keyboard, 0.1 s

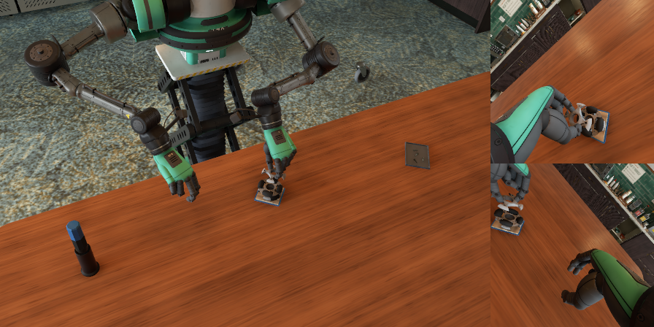R -151 927 833, 0 100 0, 73 0 -68, 40, tips 15 19 124, 24 74 125, 7 75 125, -10 40 66, -21 39 60. L 101 953 934, 0 100 0, -45 -1 89, 15, tips 15 -25 124, 15 -65 125, 6 -45 62, -10 -43 56, -22 -42 50. Base. Camera 1810, 1 70 71, 100 -2 0

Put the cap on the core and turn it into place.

L> f3 x15
